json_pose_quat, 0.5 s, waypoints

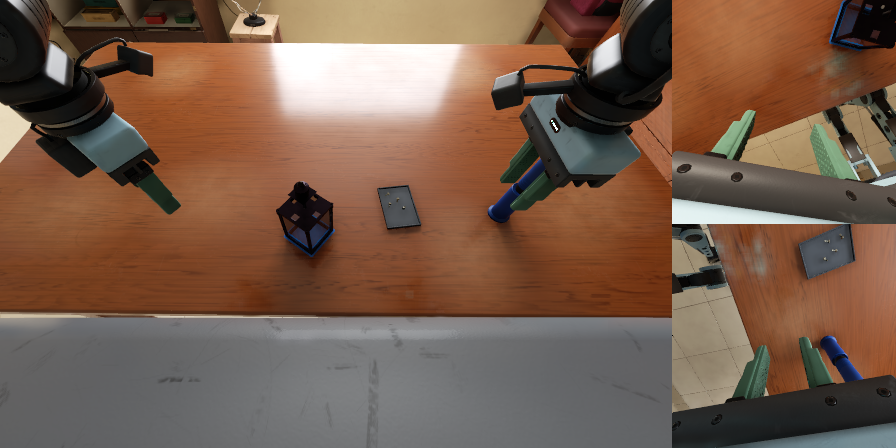R 409 -250 992, 0 1 -100, 100 0 0, 36. L 408 254 991, 0 0 -100, -61 -79 0, 66. Base. Head 0 60. Camera 183 0 1287, 50 0 -87, 0 -100 0
{"right": {"position": [0.409, -0.250, 0.992], "rotation": [0.003, -0.708, -0.707, -0.001], "gripper": 0.036}, "left": {"position": [0.408, 0.254, 0.991], "rotation": [0.001, -0.947, 0.322, 0.001], "gripper": 0.066}, "base": [0.000, 0.000, 0.000], "head": [0.000, 1.048]}

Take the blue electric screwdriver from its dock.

{"left": {"position": [0.408, 0.253, 0.991], "rotation": [0.002, -0.947, 0.321, 0.001]}, "base": [0.000, -0.078, -0.001], "head": [-0.003, 1.045]}
